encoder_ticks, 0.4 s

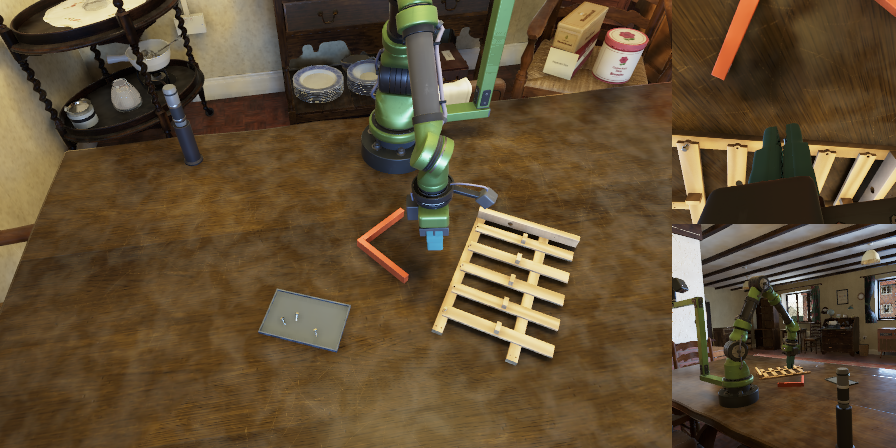R joints 21 20 17 119 -9 49 84, 356 -7 833, 1 15 -99, -96 26 3, 6. Camera 884 -242 1508, -66 6 -74, 14 99 -4
2286,2273,2239,3401,1947,2608,3007,6

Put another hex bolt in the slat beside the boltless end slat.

2365,2254,2336,3520,2242,2470,2919,0
